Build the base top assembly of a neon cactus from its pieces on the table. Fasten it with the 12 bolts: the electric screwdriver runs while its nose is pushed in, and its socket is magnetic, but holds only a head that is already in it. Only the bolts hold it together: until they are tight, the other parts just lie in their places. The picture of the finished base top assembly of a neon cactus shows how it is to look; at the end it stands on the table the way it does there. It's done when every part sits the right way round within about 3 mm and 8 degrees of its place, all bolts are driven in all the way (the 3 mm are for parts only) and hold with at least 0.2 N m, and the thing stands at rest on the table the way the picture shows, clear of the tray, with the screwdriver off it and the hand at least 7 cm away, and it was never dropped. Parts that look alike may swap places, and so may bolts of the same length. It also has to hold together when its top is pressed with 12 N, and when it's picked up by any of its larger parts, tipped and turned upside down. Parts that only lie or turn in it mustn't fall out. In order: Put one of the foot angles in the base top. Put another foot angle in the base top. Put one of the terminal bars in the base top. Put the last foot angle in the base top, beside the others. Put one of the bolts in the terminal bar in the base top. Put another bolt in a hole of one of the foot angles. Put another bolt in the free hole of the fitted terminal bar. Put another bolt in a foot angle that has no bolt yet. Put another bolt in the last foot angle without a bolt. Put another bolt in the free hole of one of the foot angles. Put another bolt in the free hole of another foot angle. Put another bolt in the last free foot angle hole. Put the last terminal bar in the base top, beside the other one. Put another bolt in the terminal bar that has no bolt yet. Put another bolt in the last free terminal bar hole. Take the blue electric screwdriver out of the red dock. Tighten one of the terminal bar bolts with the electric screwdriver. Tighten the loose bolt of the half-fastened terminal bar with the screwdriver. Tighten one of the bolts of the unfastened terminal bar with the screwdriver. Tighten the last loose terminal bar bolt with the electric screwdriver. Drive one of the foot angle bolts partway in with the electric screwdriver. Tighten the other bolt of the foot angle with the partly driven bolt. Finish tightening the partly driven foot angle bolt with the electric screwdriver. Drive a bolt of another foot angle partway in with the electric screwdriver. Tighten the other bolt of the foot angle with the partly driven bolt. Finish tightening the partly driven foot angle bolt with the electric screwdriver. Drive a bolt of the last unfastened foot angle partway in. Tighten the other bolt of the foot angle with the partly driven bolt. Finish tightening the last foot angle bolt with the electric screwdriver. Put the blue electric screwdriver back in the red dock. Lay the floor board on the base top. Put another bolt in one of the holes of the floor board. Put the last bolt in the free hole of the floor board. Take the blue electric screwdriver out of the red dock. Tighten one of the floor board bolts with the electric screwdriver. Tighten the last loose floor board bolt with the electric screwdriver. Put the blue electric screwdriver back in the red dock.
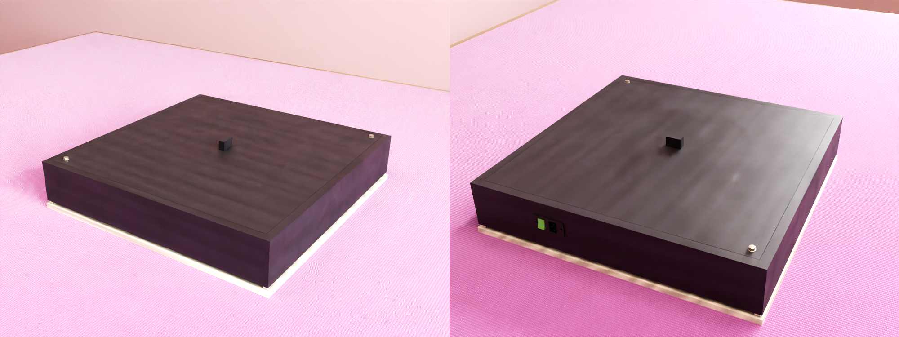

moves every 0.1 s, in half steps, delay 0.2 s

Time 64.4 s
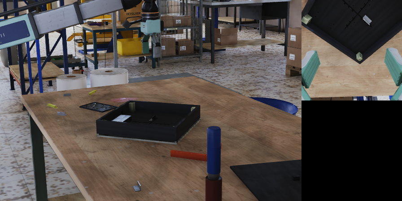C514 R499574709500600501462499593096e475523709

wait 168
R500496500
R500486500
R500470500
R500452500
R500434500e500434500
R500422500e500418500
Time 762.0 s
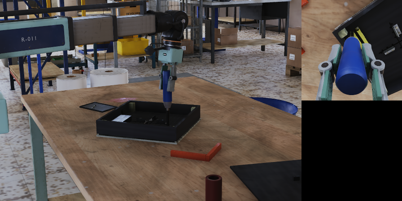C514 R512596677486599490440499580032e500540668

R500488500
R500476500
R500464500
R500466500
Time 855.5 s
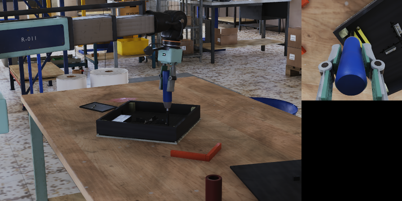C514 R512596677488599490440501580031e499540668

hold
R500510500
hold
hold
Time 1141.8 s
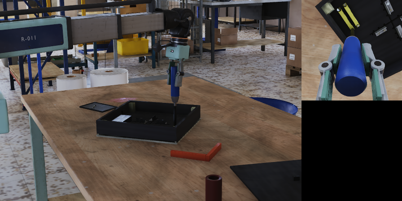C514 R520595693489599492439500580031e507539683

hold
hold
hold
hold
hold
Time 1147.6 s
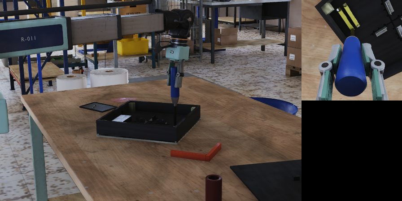C514 R520596693489599492439500580031e507540683

R500508500
hold
hold
hold
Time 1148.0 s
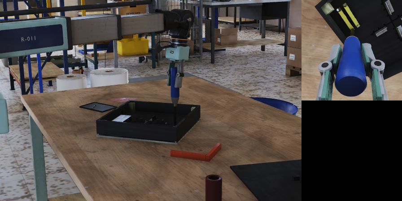C514 R519596693489599492439500580031e507540683

hold
hold
hold
hold
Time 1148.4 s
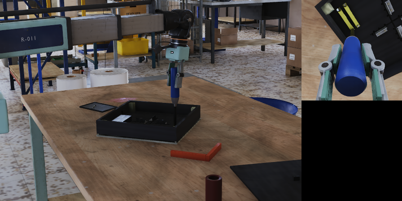C514 R519596693489599492439500580031e507540683

hold
hold
hold
hold
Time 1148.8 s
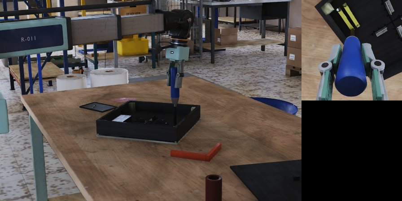C514 R519596693489599492439500580031e507540683

hold
R500506500
R500508500
hold
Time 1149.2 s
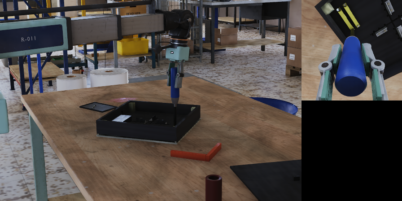C514 R520596693489599492439500580031e507540683

R500508500
hold
R500508500
hold
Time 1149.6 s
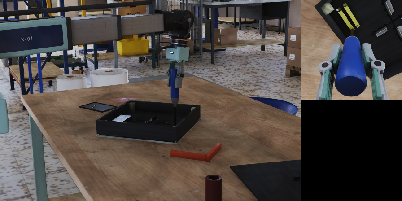C514 R519597693489599492439500580031e507541683

hold
R500508500
hold
hold
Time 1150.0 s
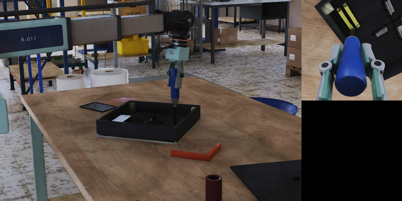C514 R519597693489599492439500580031e507541683

hold
hold
hold
hold
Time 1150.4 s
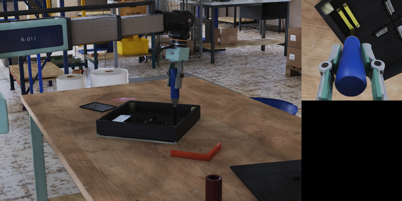C514 R519597693489599492439500580031e507541683

hold
hold
hold
R500508500
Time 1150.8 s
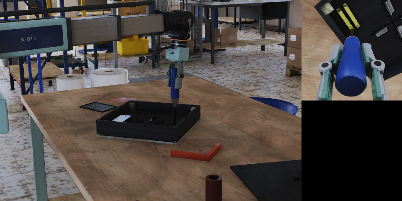C514 R519597693489599492439500579031e507541683

hold
R500510500
hold
hold
hold
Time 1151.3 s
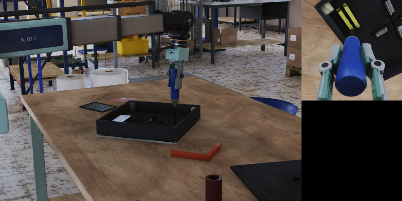C514 R519597693489599492439500579031e506541683

hold
hold
R500510500
hold
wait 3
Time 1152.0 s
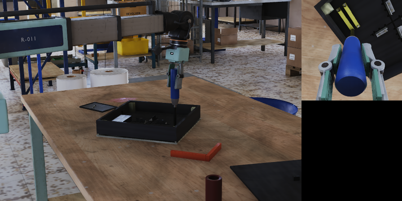C514 R519597693489599492439500579031e506541683

hold
hold
hold
hold
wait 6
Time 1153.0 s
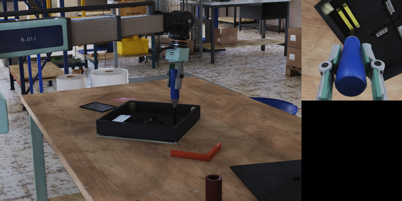C514 R519597693489599492439500580031e506541683

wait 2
R500506500
R502502501
R502498501
R503494499
R501490498
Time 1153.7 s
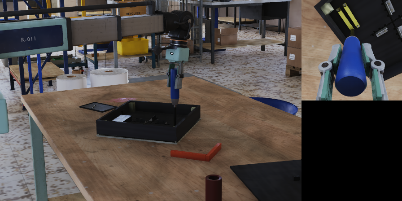C514 R519597693489599492439500580031e506541683

R500484500
R500478500
R498472499
R497472494
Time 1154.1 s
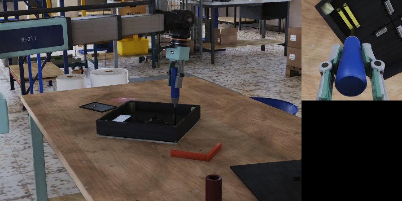C514 R520596693488599492439499579031e507540683

R494476483
R490478465
R484482438
R481488427
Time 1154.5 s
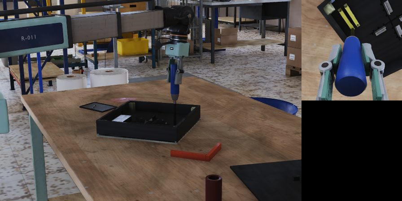C514 R519593692489599492439500580031e506537682

R482496430
R485502445
R488506464
R492508477
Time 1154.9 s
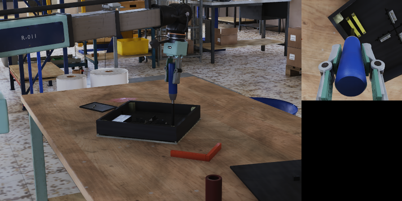C514 R517591683489599492439499580031e503535673

R495508488
R498508495
hold
R500502500
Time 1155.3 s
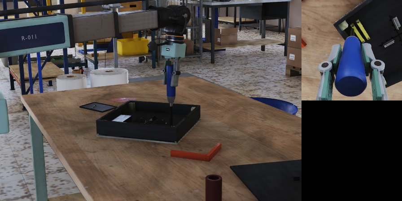C514 R515592678489599492439500580031e502536669

hold
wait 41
R501498498
R503498495
R504500489
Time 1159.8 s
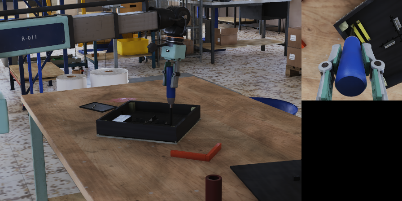C514 R515593678489599492439500580031e502537669

R505502487
R503504486
R503504490
R501504494
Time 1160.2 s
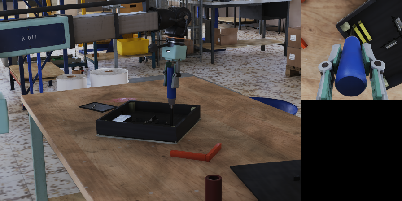C514 R516593677489599492439500580031e502537668

hold
hold
hold
hold
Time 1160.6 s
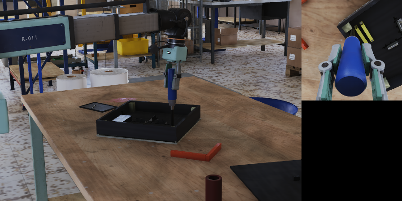C514 R516594676489599492439500580031e502538667

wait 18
R501502498
R501504498
R501506498
R500506500
R500504500
R500504500
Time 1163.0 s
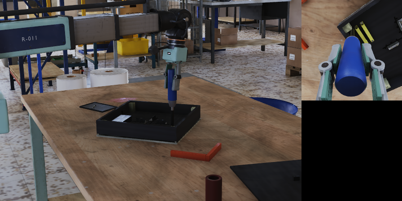C514 R516595676489599492439500580031e502539667

R500504500
hold
hold
hold
